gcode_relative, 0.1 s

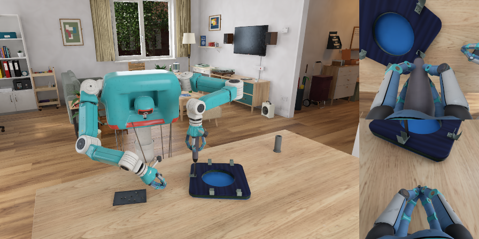R 467 8 44, -1 70 -72, 76 -46 -46, 0, tips 0 -4 123, 5 0 123, 0 6 123, -6 0 123. L 422 186 184, -1 -1 -100, 82 -57 -1, 22, tips 0 17 122, 18 0 122, 0 -18 122, -18 0 122. Base. Camera 1446 -210 703, -91 28 -32, 30 95 -2

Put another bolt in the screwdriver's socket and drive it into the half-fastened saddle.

T2 G91 G1 X-0.1 Y-0.5 Z10.9 A-0.1 B0.0 C0.2 S7.3
T2 M100 (middle) 0.0 0.0 -1.0
T2 M100 (ring) 0.0 0.0 -1.0
